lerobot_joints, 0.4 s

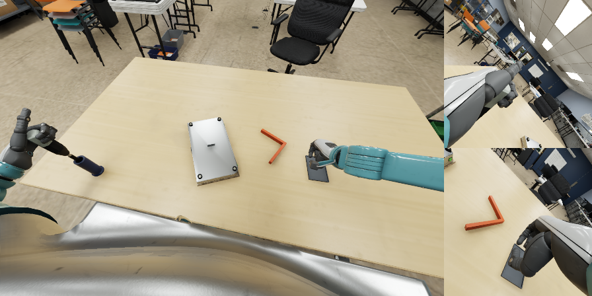R joints 91 58 -120 121 26 -56 92, 453 -247 863, 0 0 -100, 100 1 0, 3, tips 18 34 106, 18 60 108, 7 44 74. L joints -16 21 65 92 118 -70 12, 310 538 1014, 65 -76 5, -76 -65 1, 0, tips 66 -95 80, 22 -36 73, 5 -34 70. Torso joints 326. Base. Head 12 58. Camera 129 15 1368, 52 11 -85, 21 -98 0
{"right_j1.pos": 91.1, "right_j2.pos": 57.8, "right_j3.pos": -119.8, "right_j4.pos": 121.2, "right_j5.pos": 25.6, "right_j6.pos": -56.2, "right_j7.pos": 91.6, "right_grip.pos": 4, "right_thumb_x.pos": 17.6, "right_thumb_y.pos": 33.5, "right_thumb_z.pos": 106.2, "right_index_x.pos": 18.0, "right_index_y.pos": 60.3, "right_index_z.pos": 108.2, "right_middle_x.pos": 6.6, "right_middle_y.pos": 43.7, "right_middle_z.pos": 74.2, "left_j1.pos": -15.9, "left_j2.pos": 21.3, "left_j3.pos": 64.9, "left_j4.pos": 91.5, "left_j5.pos": 118.0, "left_j6.pos": -70.2, "left_j7.pos": 11.8, "left_grip.pos": 0, "left_thumb_x.pos": 65.8, "left_thumb_y.pos": -94.7, "left_thumb_z.pos": 80.3, "left_index_x.pos": 21.6, "left_index_y.pos": -36.4, "left_index_z.pos": 72.5, "left_middle_x.pos": 4.9, "left_middle_y.pos": -34.4, "left_middle_z.pos": 70.5, "t1.pos": 326.4, "forward.pos": 0.0, "left.pos": 0.0, "turn_left.pos": 0.0, "pan.pos": 12.0, "tilt.pos": 57.9}

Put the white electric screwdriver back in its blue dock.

{"right_j1.pos": 91.1, "right_j2.pos": 57.8, "right_j3.pos": -119.8, "right_j4.pos": 121.2, "right_j5.pos": 25.6, "right_j6.pos": -56.1, "right_j7.pos": 91.6, "right_grip.pos": 4, "right_thumb_x.pos": 17.2, "right_thumb_y.pos": 33.4, "right_thumb_z.pos": 106.7, "right_index_x.pos": 18.1, "right_index_y.pos": 59.8, "right_index_z.pos": 107.7, "right_middle_x.pos": 6.1, "right_middle_y.pos": 44.0, "right_middle_z.pos": 73.5, "left_j1.pos": -14.2, "left_j2.pos": 20.4, "left_j3.pos": 63.6, "left_j4.pos": 85.9, "left_j5.pos": 117.6, "left_j6.pos": -72.2, "left_j7.pos": 5.9, "left_grip.pos": 0, "left_thumb_x.pos": 64.5, "left_thumb_y.pos": -95.5, "left_thumb_z.pos": 80.2, "left_index_x.pos": 22.4, "left_index_y.pos": -38.8, "left_index_z.pos": 66.1, "left_middle_x.pos": 5.1, "left_middle_y.pos": -37.9, "left_middle_z.pos": 63.5, "t1.pos": 326.5, "forward.pos": 0.0, "left.pos": 0.0, "turn_left.pos": 0.0, "pan.pos": 12.0, "tilt.pos": 57.9}
